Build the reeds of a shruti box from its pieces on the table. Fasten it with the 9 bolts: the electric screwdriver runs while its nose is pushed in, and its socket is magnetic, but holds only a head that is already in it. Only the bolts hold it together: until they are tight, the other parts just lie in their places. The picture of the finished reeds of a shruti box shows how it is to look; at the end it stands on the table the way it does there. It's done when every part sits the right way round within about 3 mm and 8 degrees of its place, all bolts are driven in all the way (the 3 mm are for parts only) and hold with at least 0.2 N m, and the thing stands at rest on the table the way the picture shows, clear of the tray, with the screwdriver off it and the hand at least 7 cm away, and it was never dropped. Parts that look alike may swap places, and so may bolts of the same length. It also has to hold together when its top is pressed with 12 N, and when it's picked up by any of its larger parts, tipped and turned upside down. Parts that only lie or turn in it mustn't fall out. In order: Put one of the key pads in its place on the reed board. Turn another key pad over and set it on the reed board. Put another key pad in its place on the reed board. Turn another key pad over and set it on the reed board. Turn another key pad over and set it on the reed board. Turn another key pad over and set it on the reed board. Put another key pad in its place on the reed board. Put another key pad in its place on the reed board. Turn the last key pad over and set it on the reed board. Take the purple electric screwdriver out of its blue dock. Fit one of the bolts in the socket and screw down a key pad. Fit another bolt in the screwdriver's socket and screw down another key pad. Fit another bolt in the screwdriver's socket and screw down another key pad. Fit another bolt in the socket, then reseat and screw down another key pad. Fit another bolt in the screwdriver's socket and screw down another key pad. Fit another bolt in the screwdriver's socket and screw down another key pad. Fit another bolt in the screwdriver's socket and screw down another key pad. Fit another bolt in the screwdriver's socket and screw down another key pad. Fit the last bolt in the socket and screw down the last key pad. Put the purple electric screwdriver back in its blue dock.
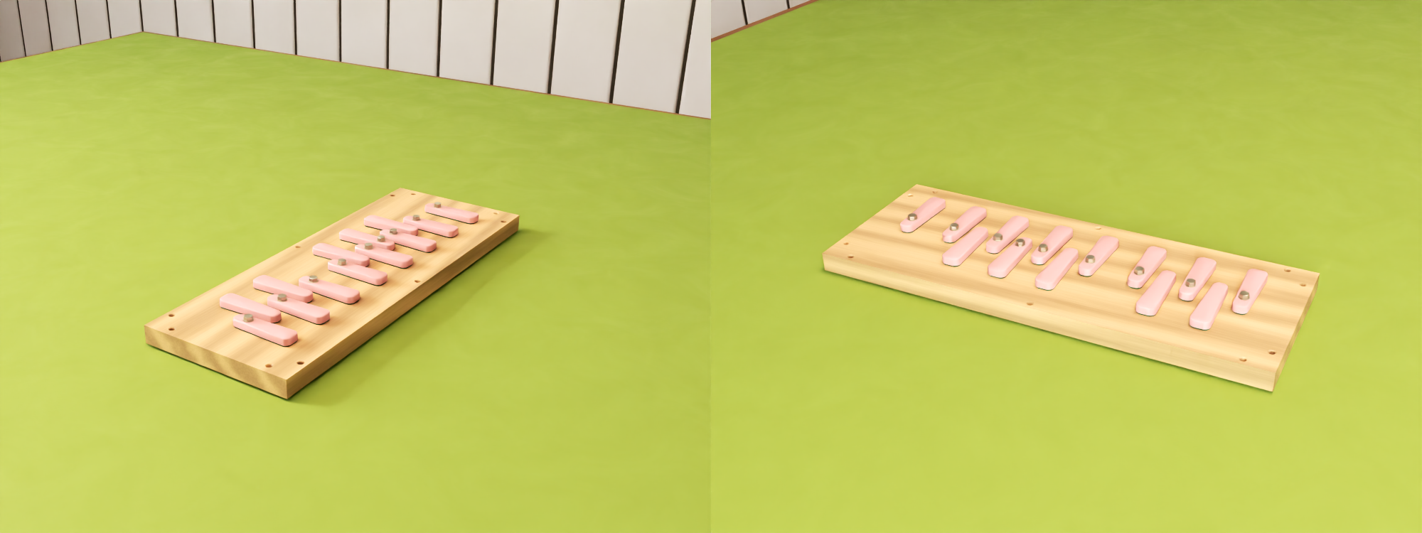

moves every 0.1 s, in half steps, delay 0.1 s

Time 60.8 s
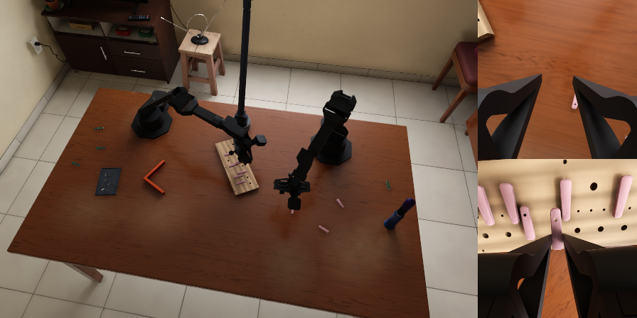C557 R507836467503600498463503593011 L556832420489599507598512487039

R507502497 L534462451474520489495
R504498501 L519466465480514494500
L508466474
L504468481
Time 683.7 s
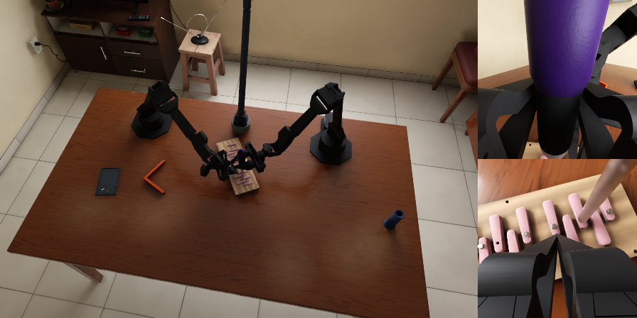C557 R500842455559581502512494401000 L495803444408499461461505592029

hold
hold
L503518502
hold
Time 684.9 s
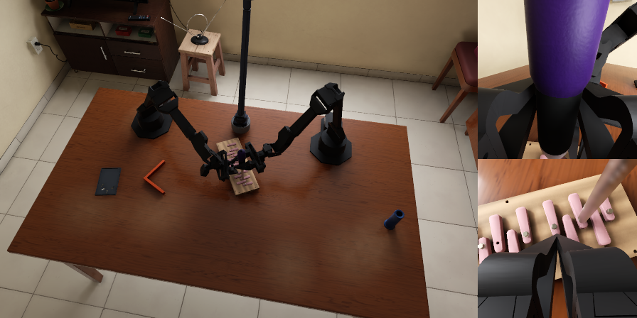C557 R500842455559581502512494401000 L495803444408499461461505592029

L494438498496500509500
L494420498494500513500
L496412499
L502396501
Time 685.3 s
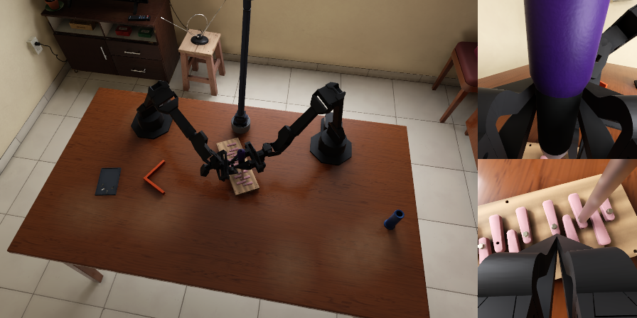C557 R500842455559581502512494401000 L495802444408501461461505592029

L503376502492500519500
L503386502
L503402502
L502416504493500514500
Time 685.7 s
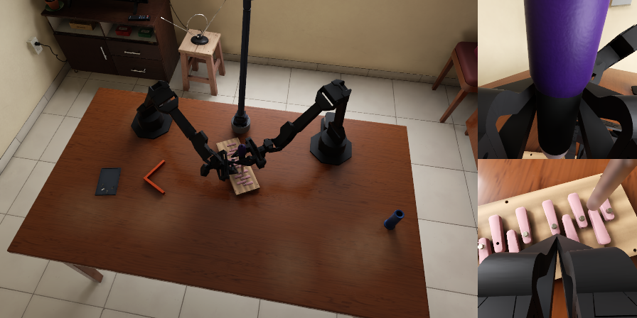C557 R500842455559581502512494401000 L496793445408498461461505592029

L502426504
L501434503
hold
hold
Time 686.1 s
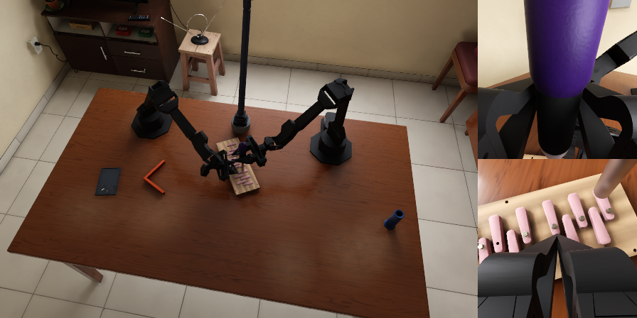C557 R500842455559581502512494401000 L496790445408498461461505592029

hold
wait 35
R498492503500498500500
R495464494497502498500
R487434484493502495500
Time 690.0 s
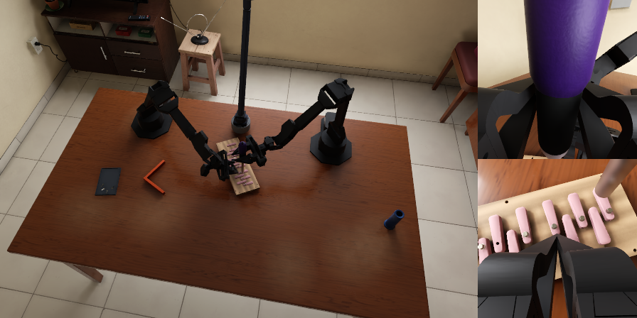C557 R500842455559581502512494401000 L496790445408497461461505592029

R476404471490502493500
R456392451485500494500
R425416429480498501500
R398446413477496506506
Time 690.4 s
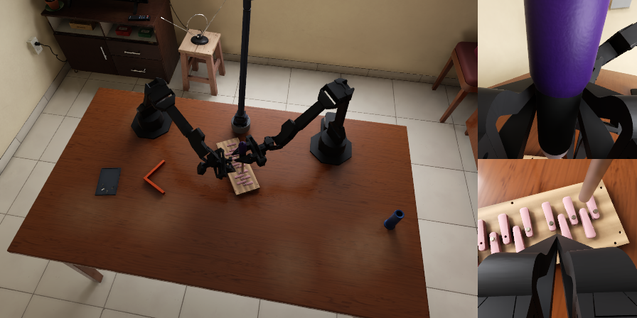C557 R494834452558581500513490401000 L496790445408497461461505592029

R383462402476494510500
R374470401475494512500
R372472407477494513500
R373470413477494513505
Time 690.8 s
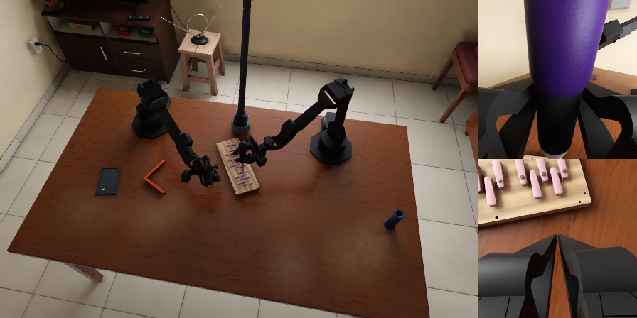C557 R475834437551586493518482403002 L496790445408497461461505592029

R370470420478494514500
R366468427478494514500
R362468432480494515500
R359468440481494516500
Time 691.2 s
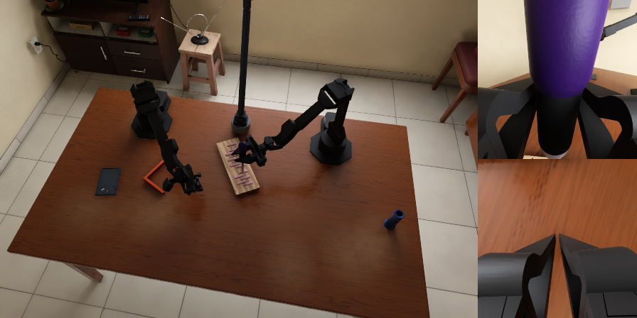C557 R454835426543589488525476406004 L496790445408497461461505592029

R357468447483494518500
R354468455483492518504
R354470462485492519500
R352470468488492518500
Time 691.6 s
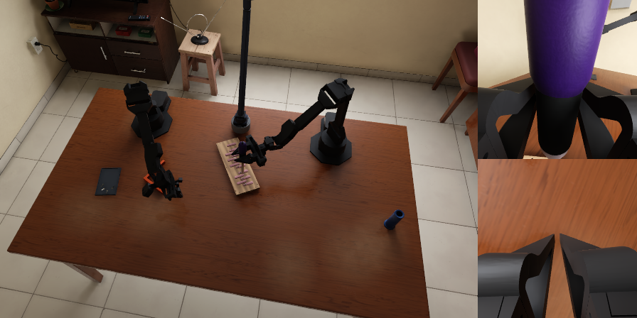C557 R432835420534593485532473409006 L496790445408497461461505592029

R349468476489494519500
R348466485489494519503
R346464491491494520500
R347466499491492520500
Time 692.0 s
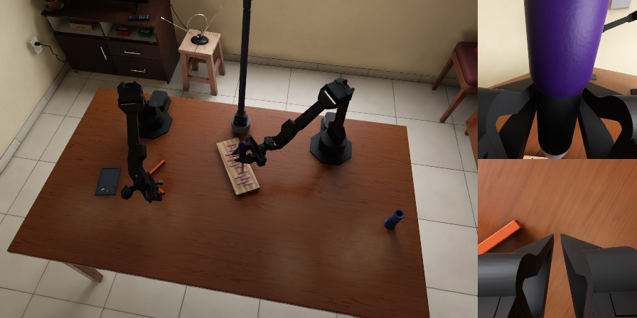C557 R408835417525596484539475411008 L496790445408497461461505592029

R348468505494492520500
R350470511496492519500
R349468518498494520500
R348468524498494520505
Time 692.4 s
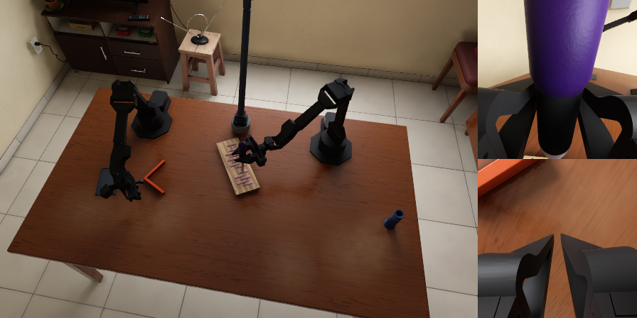C557 R385835419515598487546481413008 L496790445408497461461505592029

R349466532499494519500
R350468542501494520500
R354470550502494518500
R358470555504494519500
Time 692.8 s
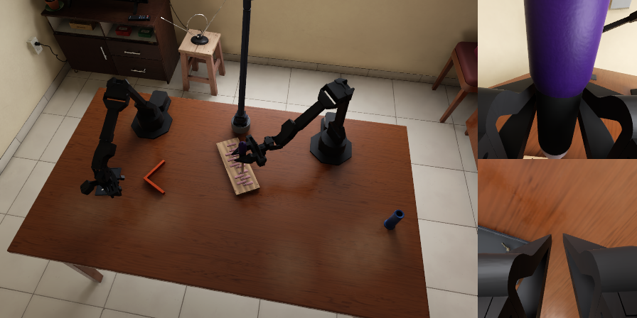C557 R362834426506599490551489415013 L496790445408497461461505592029

R365472562505494518500
R383488558505494513500
R416518544505496511503
R449540525503498507500
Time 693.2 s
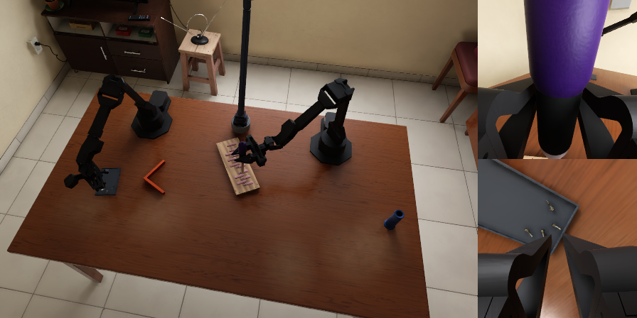C557 R343835435499600496554497416016 L496790445408497461461505592029

R477546509501498503496
R491542503
R493526500
R493512500
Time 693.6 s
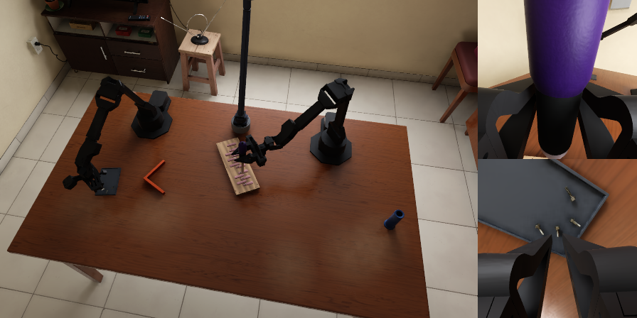C557 R341843436498600497555498417012 L496790445408497461461505592029

hold
hold
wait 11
R496496499
R496500499
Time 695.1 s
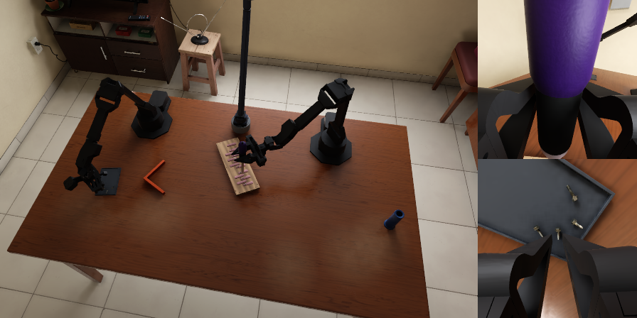C557 R340844436498600497555498417012 L496790445408497461461505592029

R497504498
R498506496
R498506496
R498504496
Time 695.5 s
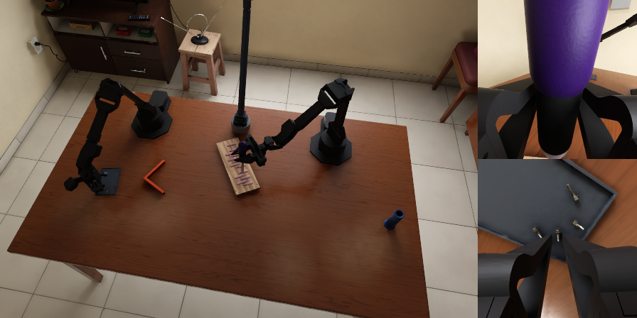C557 R340846436498600497555498417012 L496790445408497461461505592029

R501502496
R501500496
R499502494
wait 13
R498502496499500502496
hold
R499502494499500502496
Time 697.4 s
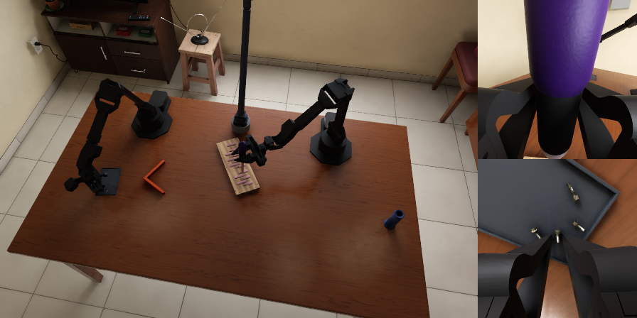C557 R340846437498600497555499417008 L496789445408497461461505592029

R502502494497500501497
hold
R503502492497500501497
hold
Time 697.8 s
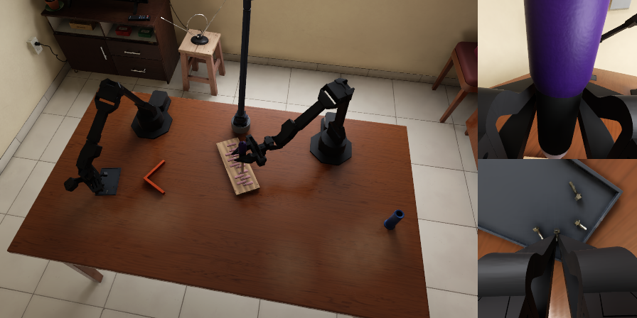C557 R340846437498600497555499417002 L496789445408497461461505592029

hold
R502502494497500501504
hold
hold
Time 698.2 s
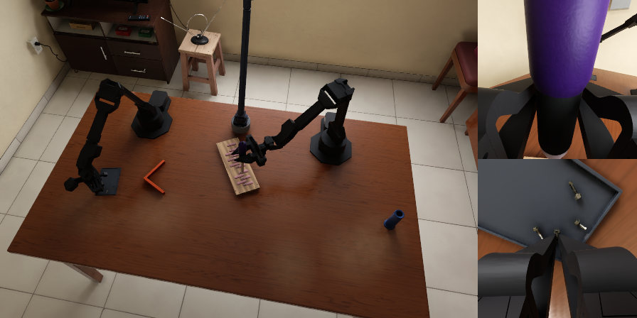C557 R340846436498600497555499417002 L496789445408497461461505592029

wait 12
R501484491496500502500 L494452501
R498452489492500504500 L482456498495500514500
R504422483491500503500 L460450494492502519500
R518392478488502499500 L435444492489504526500
R546394468488504492500 L418438492486506534500
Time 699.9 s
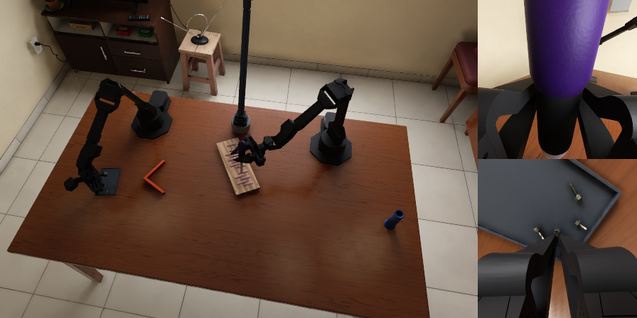C557 R340843437498600498555499416002 L493788444408494461460505592029

R587430462492506483500 L405430493484506540500
R623466463497506473500 L402430498482506544500
R643486465500506468500 L404432502484506545500
R650492469501506467500 L412438505484506545500
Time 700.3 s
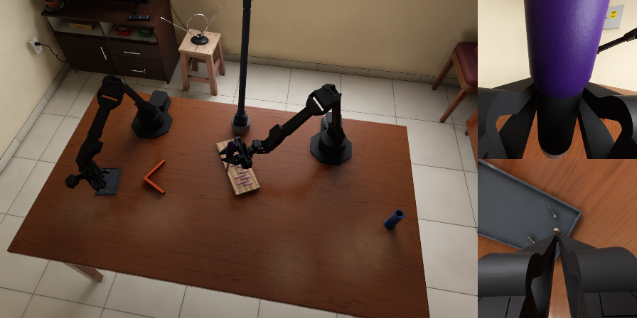C557 R353836434508600497551493414002 L479783442410477464462505592029

R651494475504508466500 L418444507484506545500
R650494479505508467500 L428450509483506546500
R653494486507508466500 L436454512484506545500
R652492491508508467500 L448458515485506543500
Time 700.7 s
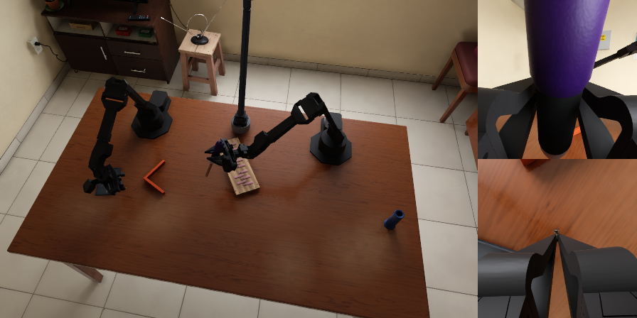C557 R376837430526597500545487412002 L466781442415457469464504593029

R652488498511508466500 L460462516487506540500
R652484505514506466500 L471464517489504534500
R651482514515506467500 L484464516492504529500
R649480520518506466500 L491462513
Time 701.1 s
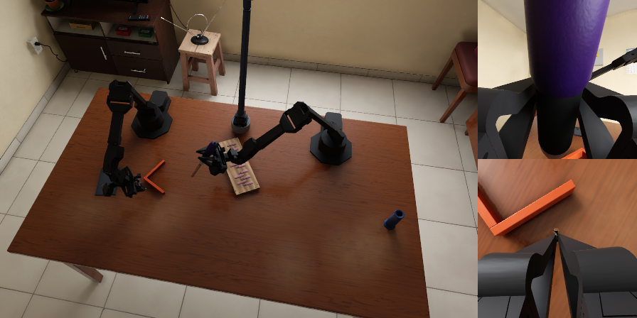C557 R399836430543590504539486409002 L459782443422443473465504594029

R648476524520506468500 L495458511495502518500
R644472526522504469500
R639470528522504469500
R624468527519502472500 L503458507
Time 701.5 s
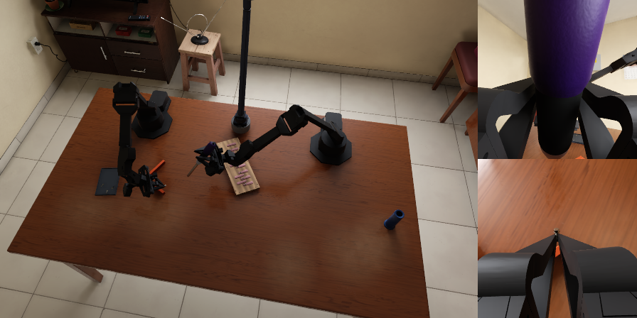C557 R422834434558581513533491406002 L458782444424440475466503594029

R607464520516502477500
R583456513510502482500
R561442503499502487500
R541438497
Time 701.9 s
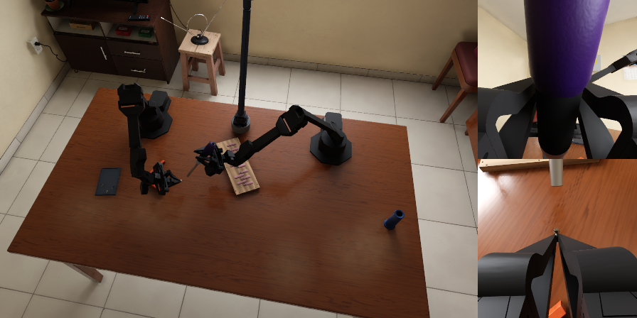C557 R437831438566572520532497405002 L458782444424440475466503594029

R527440492489500495500
R518444491
hold
R510460492491500496500
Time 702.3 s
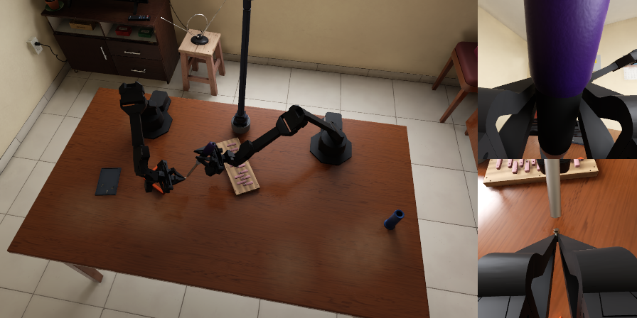C557 R440827439567571519531496405002 L458782444424440475466503594029

R510462492
hold
hold
L505456506
L507452505
L509450501
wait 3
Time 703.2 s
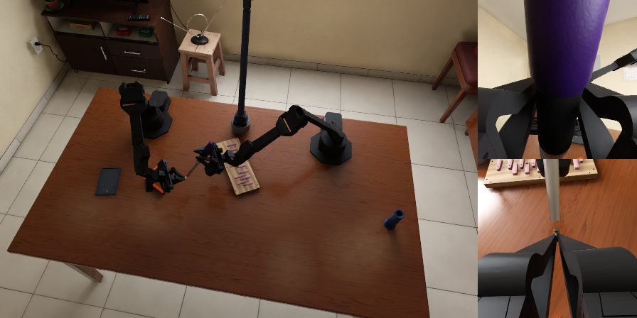C557 R441827439568571519531496405002 L458782444424440475466503594029

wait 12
R509462494
R512460494
R515456496
R517454497
R517452497
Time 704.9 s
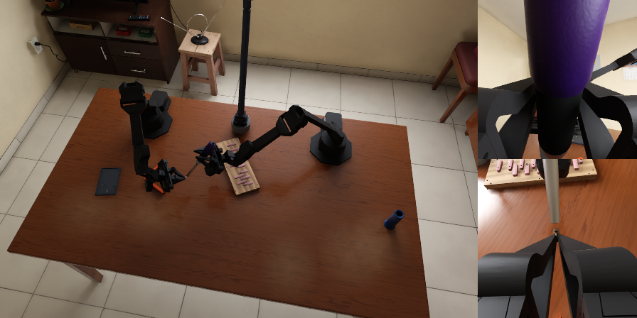C557 R441826439568571519531496405002 L458782444424440475466503594029

R515454496
R513456495
hold
R512458494
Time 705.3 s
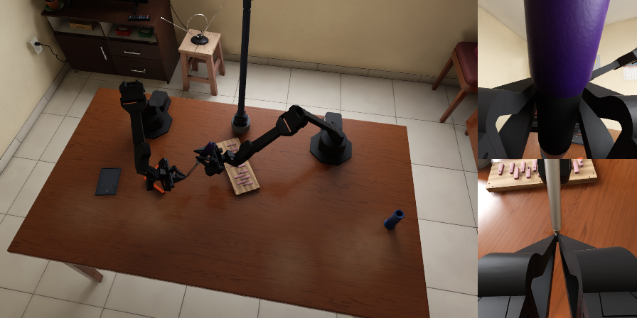C557 R442825439568571519531497405002 L458782444424440475466503594029

R513458495
R513456495
R516456494
L509450501
R516456494
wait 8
L509450501
hold
hold
hold
R518460498
R520462499
R520462502
R521464505
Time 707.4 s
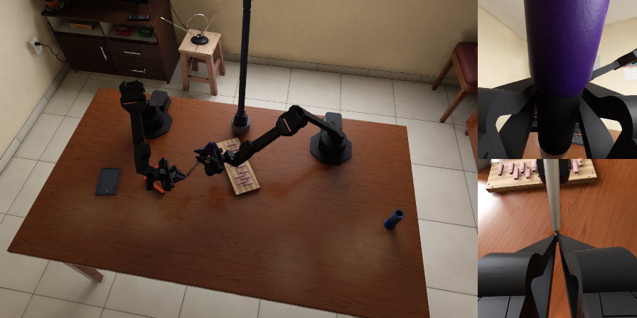C557 R442825439567571519530497405002 L458782444425439475466503594029

hold
hold
hold
hold
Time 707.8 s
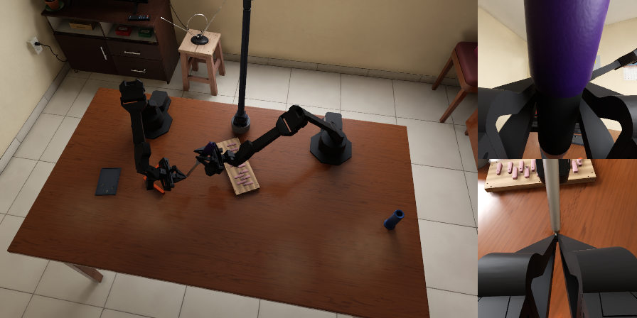C557 R442825439567572518530496405002 L458782444425439475466503594029

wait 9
R521464505
R523466506
R524466507
R525466510
R523468509
hold
hold
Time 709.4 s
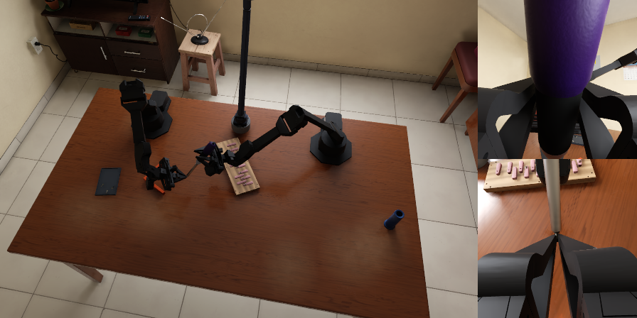C557 R442825439567572517529496404002 L458782444425439475466503594029

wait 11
R526464508 L507452500
R530460509493496493500 L506458499
R535452509 L506464499498500506500
R542442509492496490500 L503472499499500504500
R546436510492494487500 L501480498499500502500
R551430511 L499486497
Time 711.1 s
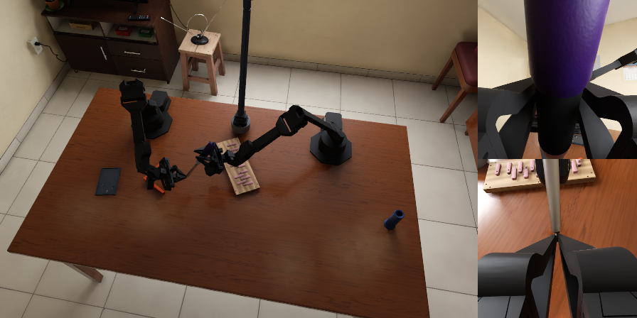C557 R443825440568572517529496404002 L458782444424439475466503594029

R554430510490494486500 L498488499500500500500
R554432510
hold
hold
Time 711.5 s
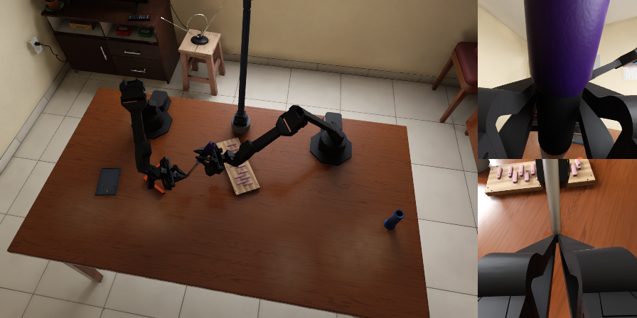C557 R444824440568571518529496404002 L458782444424440475466503594029

hold
hold
hold
hold
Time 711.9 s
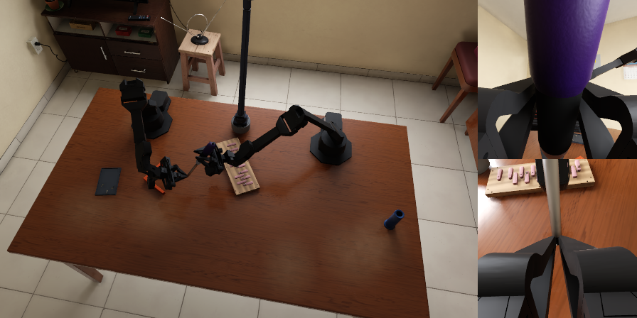C557 R444824440569570518529496404002 L458783444424440475466503594029

hold
hold
hold
hold
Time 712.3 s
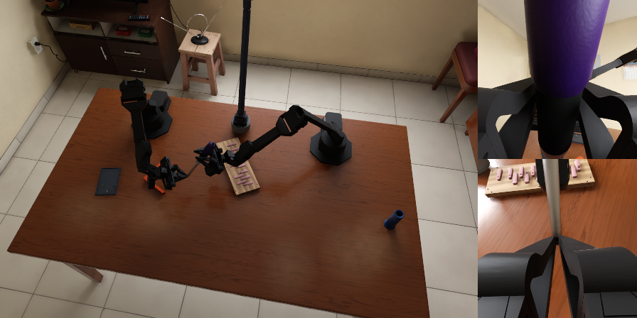C557 R444824440569570518528496404002 L458783444424440475466503594029

R543440508 L500482500
R535446505488494492504 L503474499498500506500
R526452501489496495500 L504466501497500508500
R517458497489496498500 L509456501498500511500
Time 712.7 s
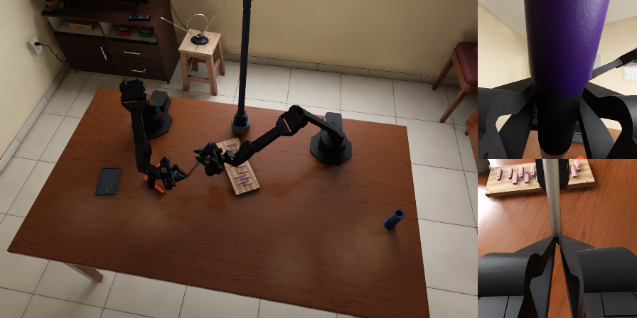C557 R444824440568571517528496404002 L458782444424440475466503594029

R509462494488498499500 L509450501496500512500
R509462494489498498504 L509450501
hold
hold
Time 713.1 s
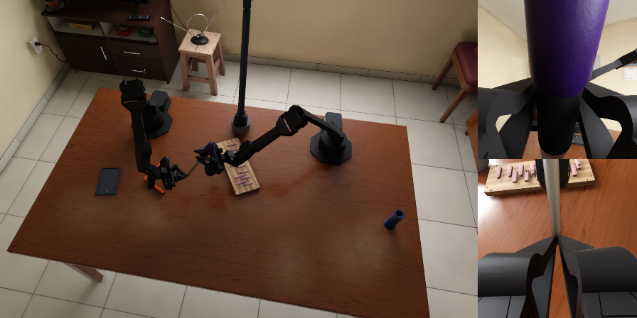C557 R444824440568571517529496404001 L458782444425439475466503594029

hold
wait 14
R509464494489498498514
R509464494489498498512
hold
